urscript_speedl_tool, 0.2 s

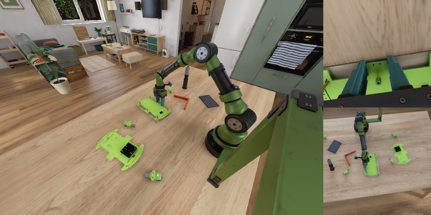R -11 533 644, 0 100 0, 70 0 -72, 39. Camera 553, 0 67 74, 100 0 0

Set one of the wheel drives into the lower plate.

speedl(in_tool([-0.004, -0.028, 0.000, 0.00, 0.00, -0.40]), a=5)
rq_move(175)
